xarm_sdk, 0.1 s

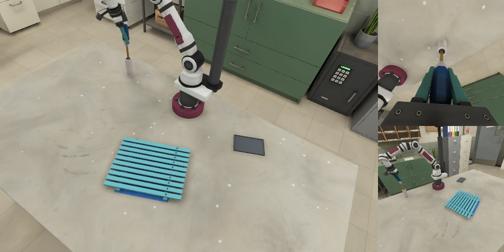R -20 -419 228, -18 17 -97, -66 -75 -1, 34. Camera 809 435 902, -59 -30 -75, -54 84 9
arm.set_servo_cartesian([-20.1, -419.0, 227.8, -179.6, 14.4, -41.1])
arm.set_gripper_position(357)

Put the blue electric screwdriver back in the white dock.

arm.set_servo_cartesian([-20.1, -419.0, 191.8, -179.8, 14.2, -41.0])
arm.set_gripper_position(0)
